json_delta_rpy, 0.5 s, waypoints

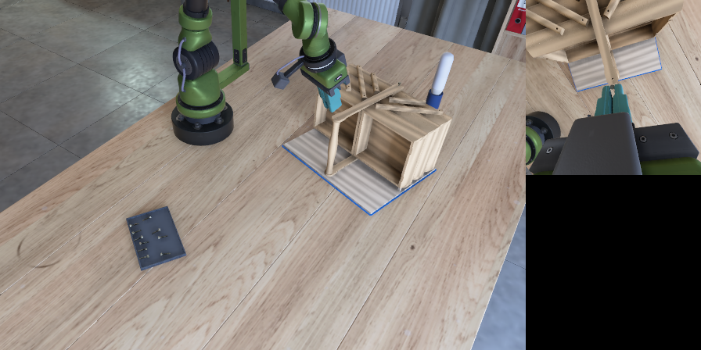R 377 7 989, 13 36 -93, 93 -37 -1, 6. Camera 708 -728 1533, -41 59 -69, 82 57 1

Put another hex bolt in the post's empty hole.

{"arm": {"position": {"x": 0.3, "y": 10.0, "z": -8.0}, "rotation": {"roll": 2.0, "pitch": -0.5, "yaw": -0.2}, "grip": 0.00}}
